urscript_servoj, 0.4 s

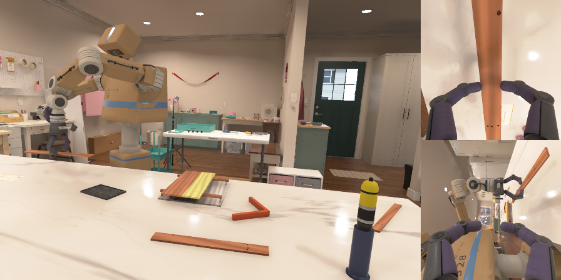R joints 67 64 -102 104 8 50 -119, 346 -144 266, 0 100 0, 0 0 -100, 30, tips 0 -23 130, 0 23 130. L joints 104 1 -126 86 -55 15 34, 405 105 110, 0 0 -100, 78 63 0, 29, tips 0 24 130, 0 -22 130. Torso joints 513. Base. Camera 741 1362 378, -71 -68 -16, -70 72 4
servoj([1.1666, 1.1121, -1.7749, 1.8214, 0.1352, 0.8675, -2.0711]) # right
rq_move(194) # right
set_thumb([0.000, -0.023, 0.130]) # right
set_index([0.000, 0.023, 0.130]) # right
servoj([1.8167, 0.0237, -2.1967, 1.5025, -0.9571, 0.2620, 0.5962]) # left
rq_move(196) # left
set_thumb([0.000, 0.024, 0.130]) # left
set_index([0.000, -0.022, 0.130]) # left
set_torso([0.513])
set_base([0.000, 0.000, 0.0000])

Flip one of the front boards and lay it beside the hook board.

servoj([1.1663, 0.9240, -1.7307, 1.7132, 0.1328, 0.7840, -2.0244]) # right
rq_move(193) # right
set_index([0.000, 0.024, 0.131]) # right
servoj([2.0032, 0.0353, -2.2283, 1.6140, -0.9130, 0.3867, -0.1454]) # left
rq_move(226) # left
set_thumb([0.000, 0.010, 0.123]) # left
set_index([0.000, -0.002, 0.119]) # left
